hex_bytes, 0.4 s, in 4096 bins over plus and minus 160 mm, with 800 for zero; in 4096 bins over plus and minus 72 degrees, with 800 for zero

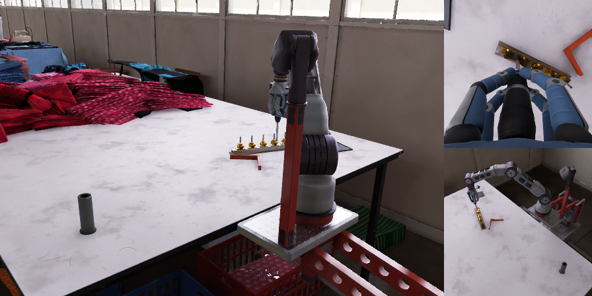R 269 460 1834, -1 100 -1, -67 -1 -74, 5, tips 19 -11 146, 18 10 145, -18 10 145, -18 -12 146. Base. Camera 635, 1 33 94, 100 -2 0

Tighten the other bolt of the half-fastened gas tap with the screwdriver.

7F8807835800800800FFF800800800800800800800800800800800800800800800
